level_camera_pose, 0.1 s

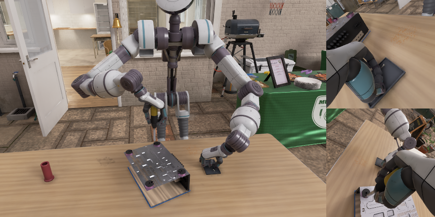R -51 525 984, -8 100 2, 100 8 -5, 24, tips 20 34 152, 34 77 154, 8 80 154. L 248 783 925, 3 99 10, 96 0 -27, 0, tips 24 -50 131, 28 -67 134, 9 -54 84. Base. Camera 782, 0 42 91, 100 1 0
R487631496492600502600508495024t500500500i500500500m500500500 L562696481503599510596500473000t500500500i500500500m500500500 B500500500

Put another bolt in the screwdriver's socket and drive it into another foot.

R487631496492600502600508495009t504531489i498486495m500484493 Li500501500
